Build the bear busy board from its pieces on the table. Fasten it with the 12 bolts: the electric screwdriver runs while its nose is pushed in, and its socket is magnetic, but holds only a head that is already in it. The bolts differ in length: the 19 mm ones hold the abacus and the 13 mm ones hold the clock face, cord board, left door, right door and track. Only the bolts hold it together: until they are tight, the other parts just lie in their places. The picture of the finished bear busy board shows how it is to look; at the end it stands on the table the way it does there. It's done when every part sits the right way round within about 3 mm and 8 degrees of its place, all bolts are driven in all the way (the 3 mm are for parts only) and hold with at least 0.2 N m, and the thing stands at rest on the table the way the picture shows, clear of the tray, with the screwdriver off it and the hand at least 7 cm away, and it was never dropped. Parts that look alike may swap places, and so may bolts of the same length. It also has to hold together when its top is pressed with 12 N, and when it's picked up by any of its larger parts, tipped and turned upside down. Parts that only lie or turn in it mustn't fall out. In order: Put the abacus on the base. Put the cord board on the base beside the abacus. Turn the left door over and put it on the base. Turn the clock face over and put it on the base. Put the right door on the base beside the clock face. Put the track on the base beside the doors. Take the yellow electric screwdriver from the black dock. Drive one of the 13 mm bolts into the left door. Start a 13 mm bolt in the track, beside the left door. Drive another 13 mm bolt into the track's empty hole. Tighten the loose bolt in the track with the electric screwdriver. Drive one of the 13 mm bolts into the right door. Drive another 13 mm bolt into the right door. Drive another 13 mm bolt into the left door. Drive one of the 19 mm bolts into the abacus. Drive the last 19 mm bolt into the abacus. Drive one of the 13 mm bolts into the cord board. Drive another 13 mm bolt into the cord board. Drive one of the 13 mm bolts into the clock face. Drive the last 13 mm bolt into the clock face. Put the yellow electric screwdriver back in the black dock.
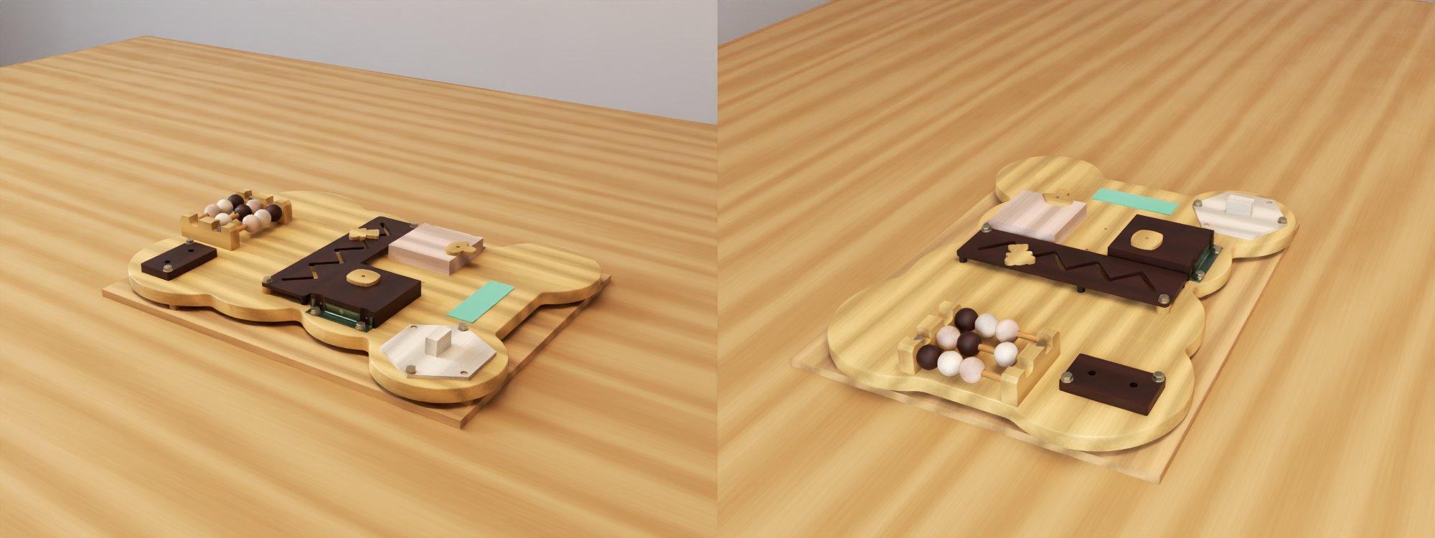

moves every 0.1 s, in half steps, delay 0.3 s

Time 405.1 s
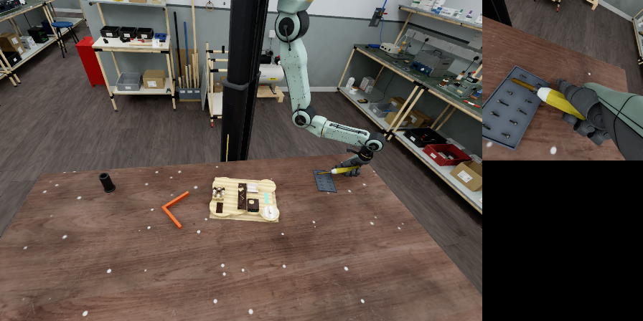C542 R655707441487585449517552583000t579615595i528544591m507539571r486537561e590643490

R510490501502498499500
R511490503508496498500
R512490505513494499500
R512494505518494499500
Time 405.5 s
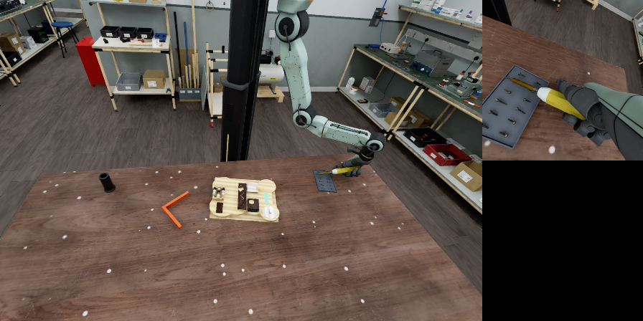C542 R657706441488585449516552584000t579615595i528544591m507539571r486537561e591642489

R510498506522492499500
R508498507522492499500
R510498506520492498500
R505498504513496499500
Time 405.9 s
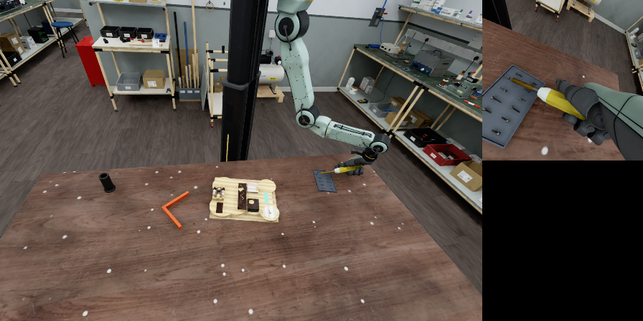C542 R659706442491591460512541590000t579615595i528544591m507539571r486537561e595640485

R501498502507498501500
R498498501503500501500
R500498500
hold
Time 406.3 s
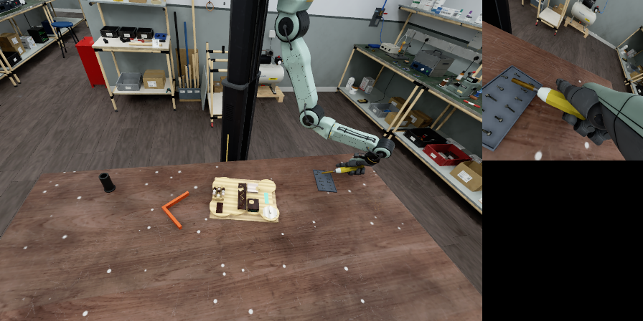C542 R661706444493595469509531595000t579615595i528544591m507539571r486537561e598638482

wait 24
R500498504500498500500
R500498512500492500500
R502498520501486502500
R503498526501484502500
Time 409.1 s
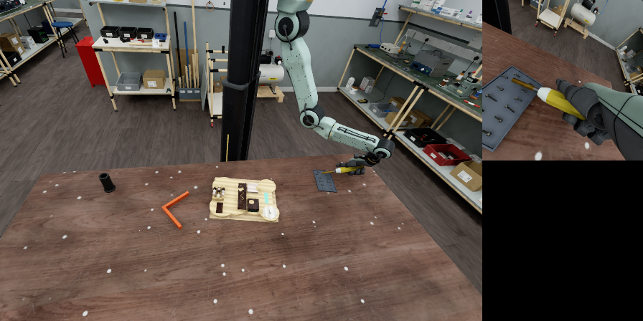C542 R661706444494595469509532594000t579615595i528544591m507539571r486537561e597638482

R503500526501484502500
R503500526501482502500
R504498523500482500500
R503498521500486500500
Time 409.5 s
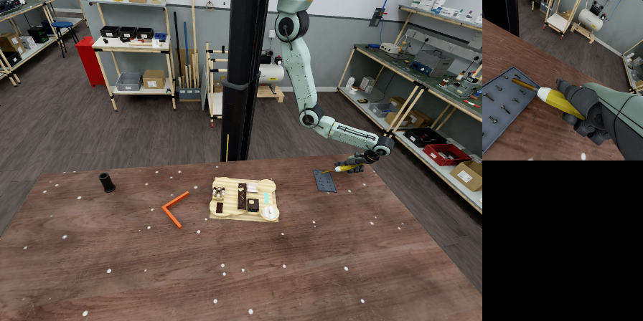C542 R661706449497595469498531595000t579615595i528544591m507539571r486537561e598639485

R501498518501490502500
hold
R499500503
hold
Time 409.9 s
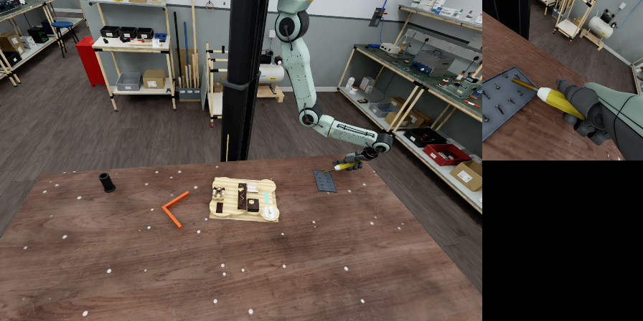C542 R662706453500595468487532594000t579615595i528544591m507539571r486537561e598639487

hold
hold
hold
hold
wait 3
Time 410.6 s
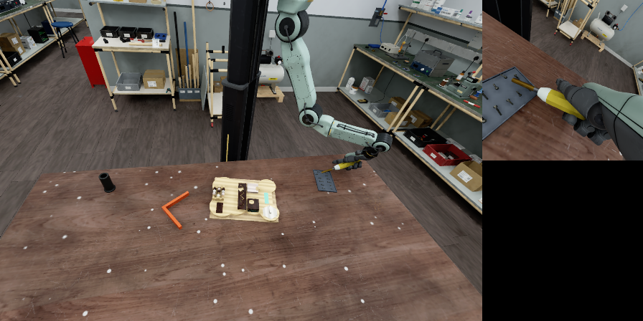C542 R662706454500595468487531594000t579615595i528544591m507539571r486537561e598639487

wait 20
R497500499
R493502499500498500500
R490506499
R490508499
R490506499
R490506499
R492504498
